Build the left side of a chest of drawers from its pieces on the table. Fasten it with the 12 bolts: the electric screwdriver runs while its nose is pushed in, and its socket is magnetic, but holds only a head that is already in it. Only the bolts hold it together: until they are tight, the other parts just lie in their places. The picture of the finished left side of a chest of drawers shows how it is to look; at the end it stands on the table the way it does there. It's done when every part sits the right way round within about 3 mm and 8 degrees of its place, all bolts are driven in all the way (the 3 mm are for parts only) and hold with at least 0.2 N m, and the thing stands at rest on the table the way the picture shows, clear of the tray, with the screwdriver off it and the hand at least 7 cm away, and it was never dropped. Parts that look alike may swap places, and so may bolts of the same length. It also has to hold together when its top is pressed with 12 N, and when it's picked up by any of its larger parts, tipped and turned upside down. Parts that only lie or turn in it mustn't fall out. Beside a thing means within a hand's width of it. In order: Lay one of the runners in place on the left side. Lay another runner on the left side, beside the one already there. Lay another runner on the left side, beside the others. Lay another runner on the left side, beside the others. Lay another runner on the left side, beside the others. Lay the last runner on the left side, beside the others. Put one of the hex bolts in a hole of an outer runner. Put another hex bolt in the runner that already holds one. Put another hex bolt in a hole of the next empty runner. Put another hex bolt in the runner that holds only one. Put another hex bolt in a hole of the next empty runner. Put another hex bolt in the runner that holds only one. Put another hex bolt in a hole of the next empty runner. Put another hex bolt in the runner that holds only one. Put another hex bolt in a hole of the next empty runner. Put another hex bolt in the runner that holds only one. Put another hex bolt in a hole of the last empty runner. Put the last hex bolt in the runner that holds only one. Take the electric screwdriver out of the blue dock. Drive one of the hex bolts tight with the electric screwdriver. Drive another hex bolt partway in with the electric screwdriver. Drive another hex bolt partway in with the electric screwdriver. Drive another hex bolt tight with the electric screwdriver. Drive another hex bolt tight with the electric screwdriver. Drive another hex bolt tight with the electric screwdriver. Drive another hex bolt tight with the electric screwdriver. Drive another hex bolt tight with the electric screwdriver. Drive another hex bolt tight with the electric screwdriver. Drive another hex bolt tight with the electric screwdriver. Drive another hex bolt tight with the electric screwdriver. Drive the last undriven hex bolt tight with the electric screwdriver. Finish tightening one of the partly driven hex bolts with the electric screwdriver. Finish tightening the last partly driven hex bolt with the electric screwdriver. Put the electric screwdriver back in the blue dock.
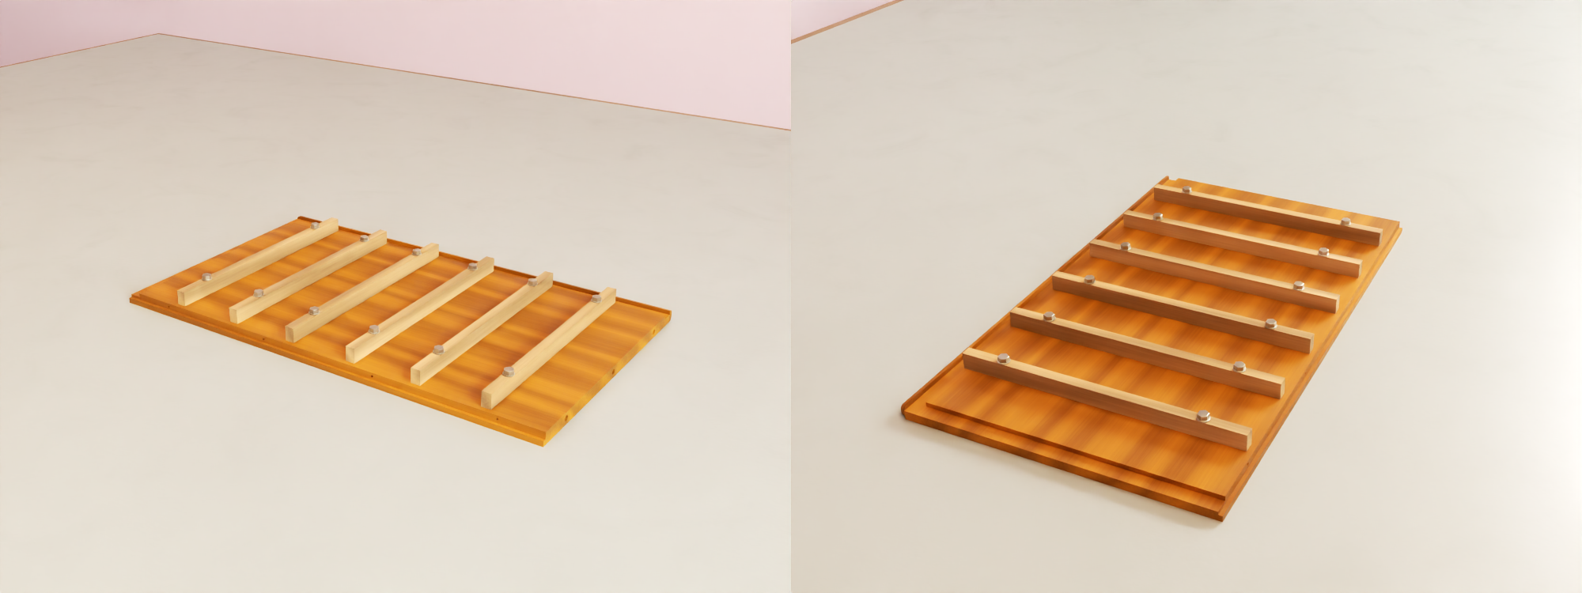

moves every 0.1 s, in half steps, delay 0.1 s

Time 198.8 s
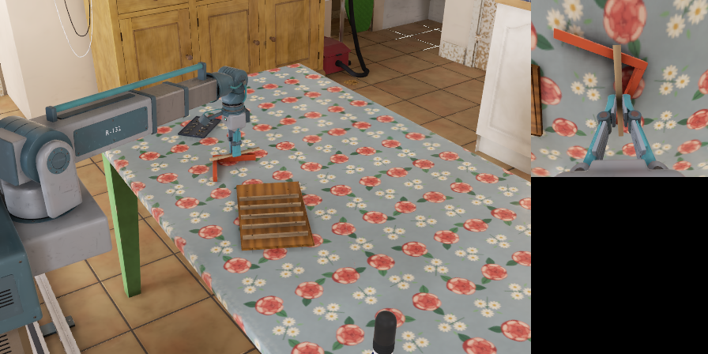C530 R470719672501600500457500590009e456659651

hold
hold
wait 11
R500500500500500500509
hold
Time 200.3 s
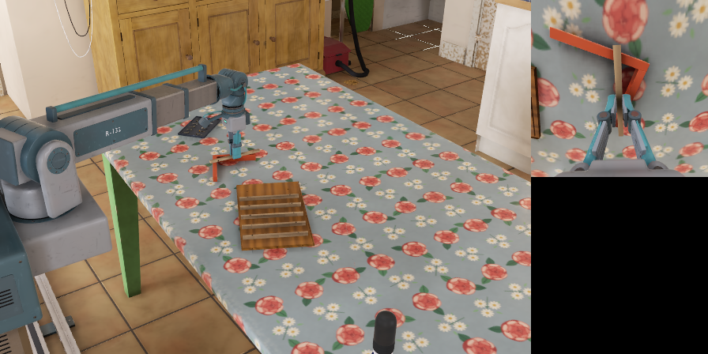C530 R470720672501600500457500590009e456660651

hold
hold
hold
hold
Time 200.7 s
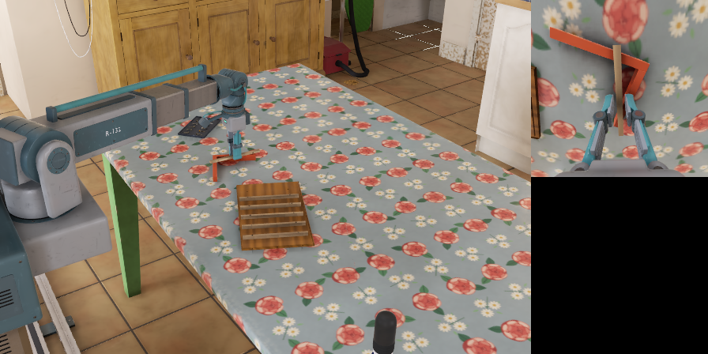C530 R470720672501600500457500590018e456660651

R500500500503500502500
R501500498509500504500
R501500498517500507500
R501500498524502512500
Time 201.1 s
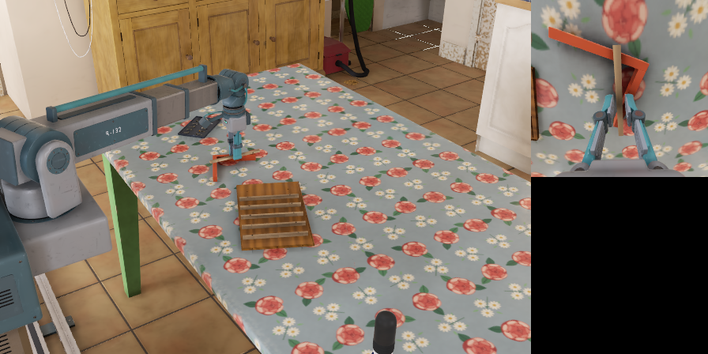C530 R470720672499600503457497590018e457660650

R500500497531500515500
R501500496536500518500
R501500496541500519500
R501500496541500519500
